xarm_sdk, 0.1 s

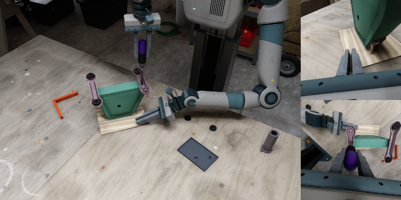R 509 -105 338, 1 -2 -100, 66 -75 2, 33. L 583 -80 22, 56 -69 -46, -78 -63 -1, 8. Base. Camera 1266 411 976, -61 -38 -70, -53 84 0
right.set_servo_cartesian([509.3, -105.0, 337.9, 178.7, 0.3, 41.3])
right.set_gripper_position(222)
left.set_servo_cartesian([583.5, -80.4, 21.7, -179.3, -62.9, -51.7])
left.set_gripper_position(53)
base.move(0.0, 0.0, 0.0)

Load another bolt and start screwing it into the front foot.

right.set_servo_cartesian([505.7, -100.7, 337.1, 179.7, 0.2, 41.3])
right.set_gripper_position(487)
left.set_servo_cartesian([580.7, -76.4, -10.4, -179.7, -58.0, -51.1])
left.set_gripper_position(60)
base.move(0.0, -0.1, 0.0)
